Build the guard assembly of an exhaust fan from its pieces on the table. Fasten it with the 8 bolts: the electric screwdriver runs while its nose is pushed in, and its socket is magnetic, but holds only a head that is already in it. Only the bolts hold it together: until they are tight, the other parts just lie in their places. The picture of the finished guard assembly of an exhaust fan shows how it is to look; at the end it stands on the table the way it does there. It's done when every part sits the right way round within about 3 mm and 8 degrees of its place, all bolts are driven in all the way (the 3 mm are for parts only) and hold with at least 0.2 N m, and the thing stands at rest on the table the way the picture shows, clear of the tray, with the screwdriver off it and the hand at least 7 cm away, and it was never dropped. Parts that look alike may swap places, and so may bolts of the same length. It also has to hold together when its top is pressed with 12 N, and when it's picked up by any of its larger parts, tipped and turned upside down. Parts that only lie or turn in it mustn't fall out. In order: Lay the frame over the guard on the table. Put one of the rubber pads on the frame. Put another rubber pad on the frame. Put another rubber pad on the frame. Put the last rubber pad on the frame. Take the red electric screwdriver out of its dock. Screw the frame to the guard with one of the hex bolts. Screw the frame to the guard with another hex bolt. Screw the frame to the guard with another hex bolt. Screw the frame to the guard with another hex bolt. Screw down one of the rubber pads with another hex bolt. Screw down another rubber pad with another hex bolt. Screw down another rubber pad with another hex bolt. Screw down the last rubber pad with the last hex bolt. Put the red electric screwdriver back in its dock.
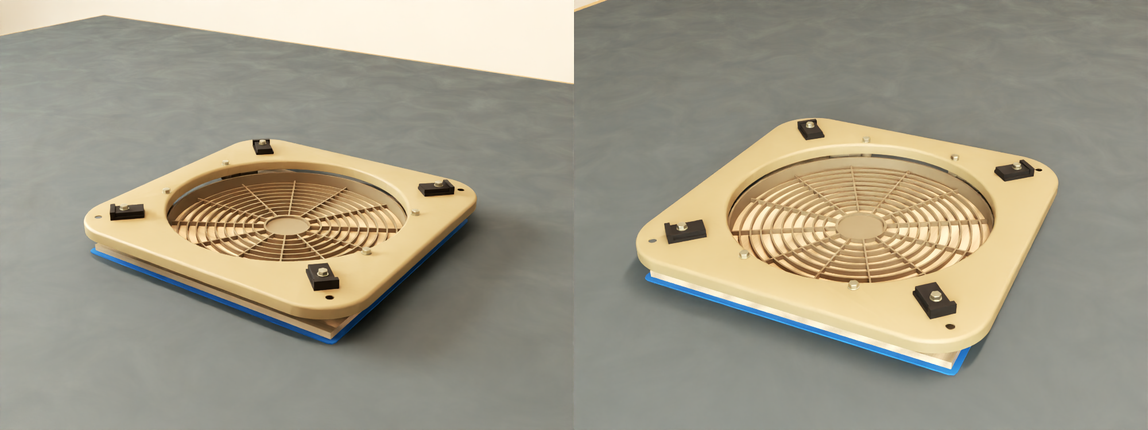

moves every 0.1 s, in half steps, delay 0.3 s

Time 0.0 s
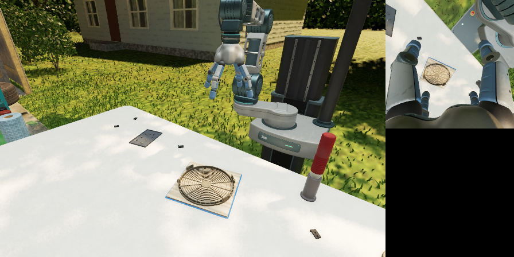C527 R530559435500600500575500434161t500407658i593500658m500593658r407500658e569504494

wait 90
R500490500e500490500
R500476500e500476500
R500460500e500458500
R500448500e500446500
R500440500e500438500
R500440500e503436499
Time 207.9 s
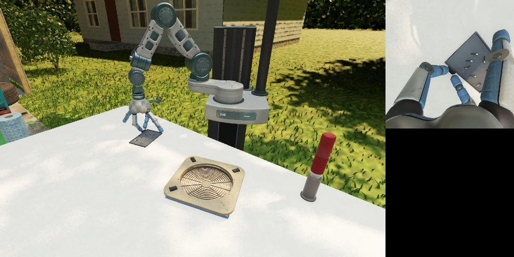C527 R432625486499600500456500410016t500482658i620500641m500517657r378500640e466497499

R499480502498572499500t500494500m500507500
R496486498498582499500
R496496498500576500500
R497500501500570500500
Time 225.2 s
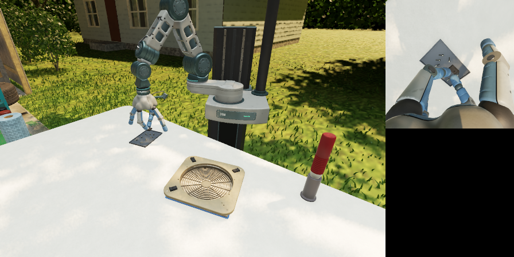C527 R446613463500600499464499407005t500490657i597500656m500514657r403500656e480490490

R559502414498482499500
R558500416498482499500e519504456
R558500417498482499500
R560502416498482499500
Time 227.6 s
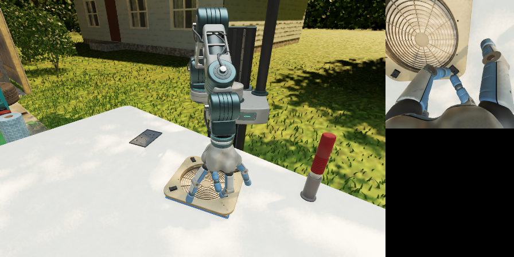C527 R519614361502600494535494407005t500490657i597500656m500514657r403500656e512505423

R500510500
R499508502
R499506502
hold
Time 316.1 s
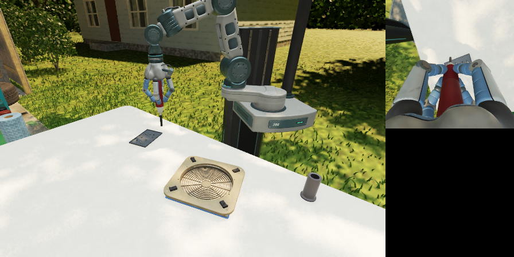C527 R456580468502600501401502512028t500479656i524500657m500526656r477500657e519488477

R438522535502528501500t499522488i464498475m496462473r540498473
R457526520501520503500t499522488i464498475m496462473r540498474e459530512
R477524508501510503500t499522488i464498475m496462473r540498474
R494520503499504502500t499522488i464498475m496462473r540498474
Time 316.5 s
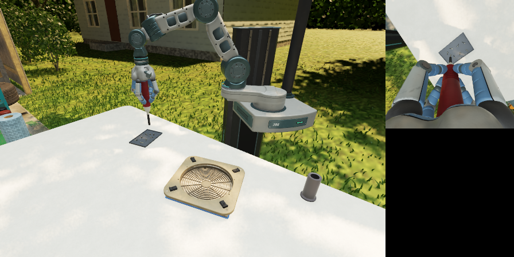C527 R440584478502600500407502537028t500479656i524500657m500526656r477500657e505496479

R498512499t499522488i464498475m496462473r540498474
R501508498t499522488i464498475m496462473r540498474
R500504500t499522488i464498475m496462473r540498474
R499502502t499522488i464498475m496462473r540498474
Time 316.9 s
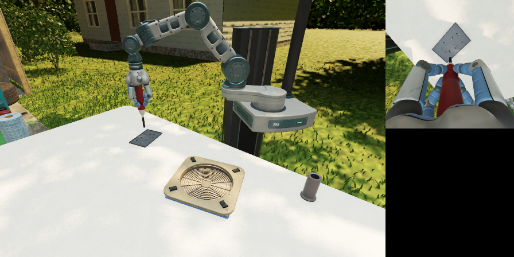C527 R436589480502600500410501543028t500479656i524500657m500526656r477500657e502498481

Rt499522488i464498475m496462473r540498474
R502498501t499522488i464498475m496462473r540498474
Rt499522488i464498475m496462473r540498474
Rt499522488i464498475m496462473r540498474
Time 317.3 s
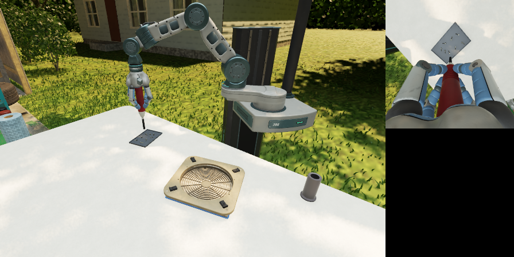C527 R435591480501600500410501543028t500479656i524500657m500526656r477500657e501499481

Rt499522488i464498475m496462473r540498474
Rt499522488i464498475m496462473r540498474
Rt499522488i464498475m496462473r540498474
Rt499522488i464498475m496462473r540498474
Rt499522489i464498476m496462473r540498474
Rt499522489i464498476m496462473r540498474
Rt499522488i464498475m496462473r540498473
Rt499522488i464498475m496461473r540498473
Rt499522488i464498475m496461473r540498473
Rt499522488i464498476m496461473r540498474
Rt499522488i464498476m496462473r540498474
Rt499522488i464498476m496461473r540498474
Rt499522488i464498475m496461473r540498473
Rt499522488i464498475m496461473r540498473
Rt499522488i464498476m496461473r540498474
Rt499522488i464498476m496461473r540498474
Rt499522488i464498476m496461473r540498474
Rt499522488i464498476m496461473r540498473
Rt499522488i464498476m496461473r540498473
Rt499522488i464498476m496461473r540498474
Rt499522488i464498476m496461473r540498474
Rt499522488i464498476m496461473r540498474
Rt499522488i464498476m496461473r540498473
Rt499522488i464498476m496461473r540498473
Rt499522488i464498476m496461473r540498473
Rt499522488i464498476m496461473r540498474
Rt499522488i464498476m496461473r540498474
Rt499522488i464498476m496461473r540498473
Rt499522488i464498476m496461473r540498473
R499496497500510500500t499522488i464498476m496461473r540498473
R497496489502528501500t499522488i464498476m495461473r540498474
R494498481502552501500t499522488i464498476m495461473r540498474
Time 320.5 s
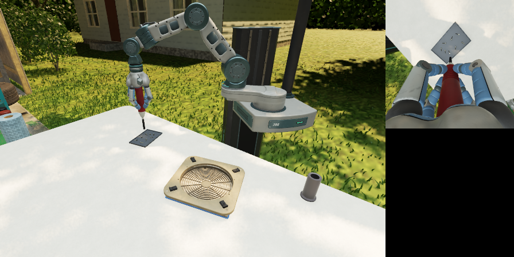C527 R436591480501600500410501543028t500479657i524500657m500526656r477500657e501499481

R495500475500572500500t499522488i464498476m495461473r540498473
R495500470500584500500t499522488i464498476m495461473r540498473
R495500468500590500500t499522488i464498476m495461473r540498473
R493502467501592503500t499521488i464498476m495461473r540498473
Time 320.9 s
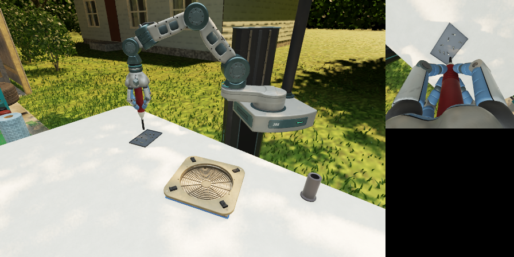C527 R435591478501600501420501560028t500479657i524500657m500526656r477500657e501499479

R492502468501594503500t499521488i464498476m495461473r540498473
R491502470500594500500t499522488i464498476m495461473r540498473e492506480
R491500470500592500500t499521488i464498476m495461473r540498473
R492500473500588500500t499521488i464498476m495461472r540498473
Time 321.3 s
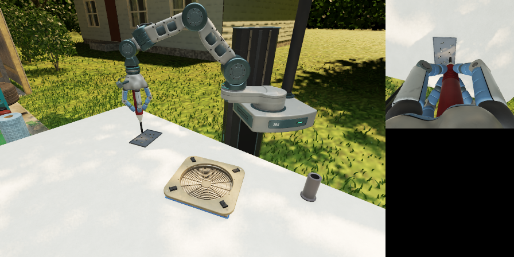C527 R434592472501600500471500596028t500479657i524500657m500526656r477500657e499499473

R493500474499582502500t499521488i464498476m495461472r540498473
R494498477499572502500t499521488i464498476m495461472r540498473
R495496484500556500500t499521488i464498476m495461473r540498473
R498496490500538500500t499521488i464498476m495461472r540498473
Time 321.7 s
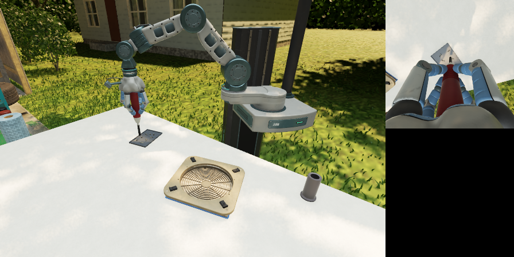C527 R432593465501600499543500590027t500479657i524500657m500526656r477500657e498501467

R500498496500518500500t499521488i464498476m495461472r540498473
Rt499521488i464498476m495461472r540498473
Rt499521488i464498476m495461472r540498473
R500496500500500500500t499521488i464498476m495461472r540498473
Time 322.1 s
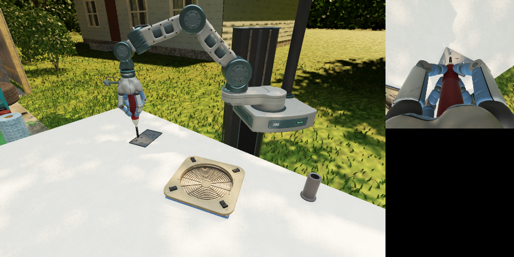C527 R431593462500600499572501569027t500479656i524500657m500526656r477500657e497501465

Rt499521488i464498476m495461472r540498473
Rt499521488i464498476m495461472r540498473
Rt499521488i464498476m495461472r540498473
Rt499521488i464498476m495461472r540498473
Rt499521488i464498476m495461472r540498473
Rt499521488i464498476m495461472r540498473
Rt499521488i464498476m495461472r540498473
Rt499521488i464498476m495461472r540498473
Rt499521488i464498476m495461472r540498473
Rt499521488i464498476m495461472r540498473
Rt499521488i464498476m495461472r540498473
Rt499521488i464498476m495461472r540498473
Rt499521488i464498476m495461472r540498473
Rt499521488i464498476m495461472r540498473
Rt499521488i464498476m495461472r540498473
Rt499521488i464498476m495461472r540498473
Rt499521488i464498476m495461472r540498473
Rt499521488i465498476m495461472r540498473
Rt499521488i465498476m495461472r540498473
Rt499521488i465498476m495461472r540498473
Rt499521488i465498476m495461472r540498473
Rt499521488i465498476m495461472r540498473
Rt499521488i465498476m495461472r540498473
Rt499521488i465498476m495461472r540498473
Rt499521488i465498476m495461472r540498473
Rt499521488i465498476m495461472r540498473
Rt499521488i465498476m495461472r540498473
Rt499521488i465498476m495461472r540498473
Rt499521488i465498476m495461472r540498473
Rt499521488i465498476m495461472r540498473
R498500499t499521488i465498476m495461472r540498473
R493502496t499521488i465498476m495461472r540498473
R489506494t499521488i465498476m495461472r540498473
R489508494t499521488i465498476m495461472r540498473
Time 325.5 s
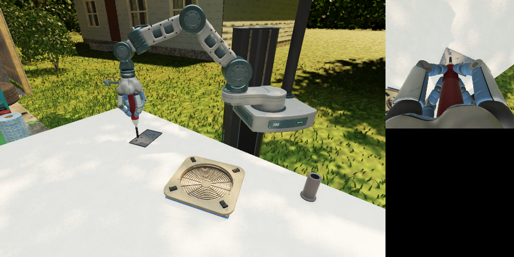C527 R430593462500600499572501569027t500479656i524500657m500526656r477500657e497501465

R493506496t499521488i465498476m495461472r540498473
R496504498t499521488i465498476m495461472r540498473
R500502500t499521488i465498476m495461472r540498473
Rt499521489i465498477m495461473r540498473
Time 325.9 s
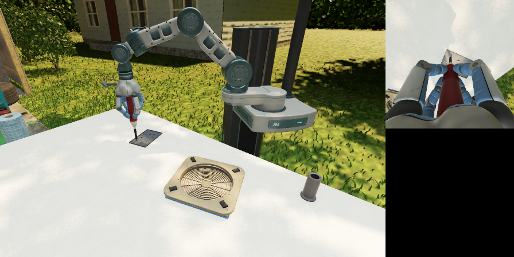C527 R428595461500600499572500569027t500479656i524500657m500526656r477500657e495503464

R502498501t499521488i465498476m495461472r540498473
Rt499521488i465498476m495461472r540498473
Rt499521488i465498476m495461472r540498473
Rt499521488i465498476m495461472r540498473
